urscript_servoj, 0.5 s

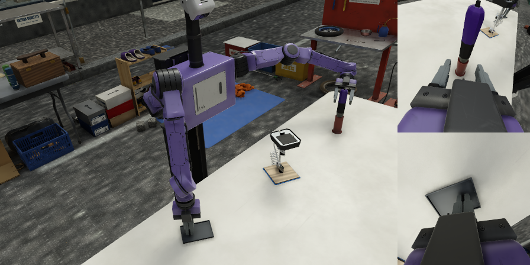R joints 135 14 -21 111 18 -20 11, 433 -429 776, 8 -7 -99, -66 -75 0, 6. L joints 101 72 38 39 47 -119 -77, 475 572 904, 36 -84 -41, -92 -40 0, 60. Torso joints 686. Base. Camera 1079 -856 1700, -65 52 -55, 67 74 -9
servoj([2.3585, 0.2381, -0.3650, 1.9413, 0.3081, -0.3492, 0.1900]) # right
rq_move(239) # right
servoj([1.7635, 1.2591, 0.6556, 0.6813, 0.8219, -2.0763, -1.3507]) # left
rq_move(91) # left
set_torso([0.686])
set_base([0.000, 0.000, 0.0000])

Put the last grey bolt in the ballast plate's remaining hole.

servoj([2.4739, 0.2164, -0.3857, 1.9868, 0.3053, -0.4337, 0.1903]) # right
rq_move(255) # right
servoj([1.7607, 1.2586, 0.6565, 0.6788, 0.8255, -2.0803, -1.3498]) # left
set_base([0.000, 0.000, 0.0002])
